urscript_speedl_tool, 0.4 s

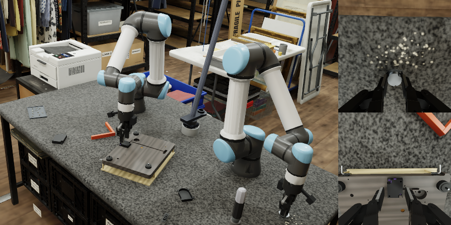R -137 923 1561, 0 100 -1, 39 1 92, 45. L 565 973 1164, 0 100 1, -67 0 -74, 29. Camera 1032, 4 44 90, 100 -9 0

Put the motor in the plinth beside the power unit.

speedl(in_tool([0.131, -0.020, -0.014, 0.01, 0.00, 0.48]), a=5) # right
rq_move(94) # right
speedl(in_tool([-0.133, 0.047, -0.077, 0.00, 0.00, 0.18]), a=5) # left
rq_move(254) # left
